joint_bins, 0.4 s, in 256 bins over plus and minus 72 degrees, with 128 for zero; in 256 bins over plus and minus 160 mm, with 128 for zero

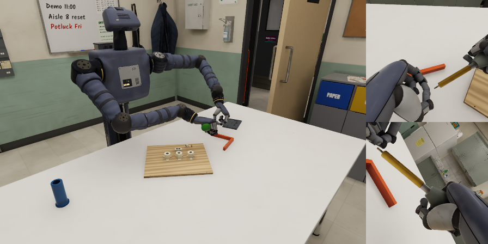R joints 55 -2 -85 82 -9 -62 54, 567 189 90, 56 0 -83, 66 60 44, 0, tips 36 62 103, 20 34 72, 5 33 72, -9 28 68, -21 27 68. L joints 61 83 -87 110 83 -24 52, 480 320 88, -1 -61 -79, -97 -20 17, 0, tips 18 -42 105, 20 -52 108, 6 -44 66, -10 -41 60, -22 -41 54. Torso joints 666. Camera 1186 -616 624, -66 63 -41, 69 73 0

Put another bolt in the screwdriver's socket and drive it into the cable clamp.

131 132 127 134 130 124 122 0 128 128 128 128 128 128 128 128 128 128 128 128 128 128 128 127 127 127 130 120 129 133 0 128 134 129 127 122 129 128 128 131 128 130 131 128 128 130 128
